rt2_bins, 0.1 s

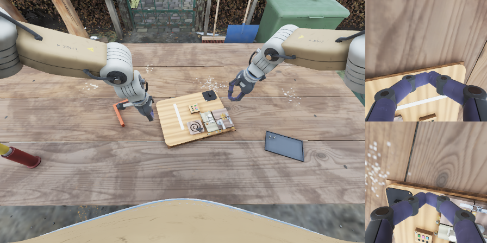R 566 -218 74, 21 20 -96, -93 -26 -26, 0, tips 0 -6 145, 0 4 146. L 470 128 75, 28 -7 -96, 93 26 25, 0, tips 0 8 143, 0 -1 141. Base. Head 0 57. Camera 93 -1 598, 54 0 -84, 0 -100 0

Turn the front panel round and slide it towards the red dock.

0 128 128 127 128 128 128 255 128 128 128 128 128 128 128 128 127 128 128 128 255 128 128 128 128 128 128 128 128 128 128 128
